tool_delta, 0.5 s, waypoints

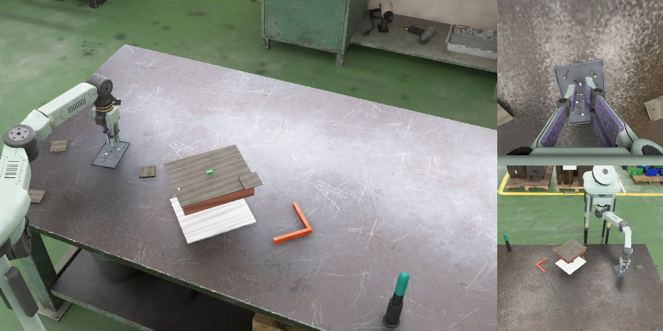R -533 1399 1627, 0 100 -1, 91 0 -41, 13. Base. Camera 1448, -1 69 73, 100 1 0

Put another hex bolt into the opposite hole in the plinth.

R499503500500500578500 B500500500
